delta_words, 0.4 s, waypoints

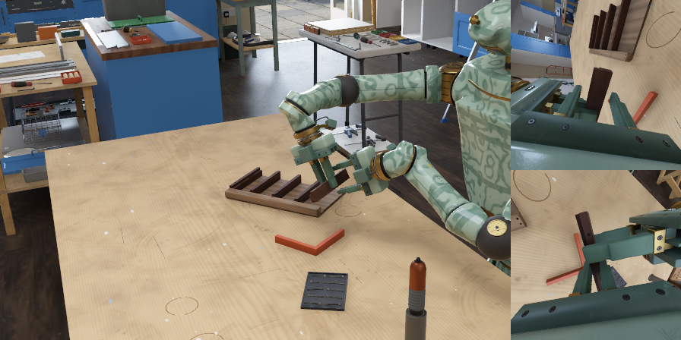R 147 674 1538, 35 91 -24, 73 -42 -53, 15. L 174 674 1563, -74 42 53, 35 91 -24, 52. Base. Camera 1598, -2 38 93, 100 6 0

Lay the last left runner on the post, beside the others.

R right 0 close 8 L right 16 up 9 near 12 tipaway 0 B500500500
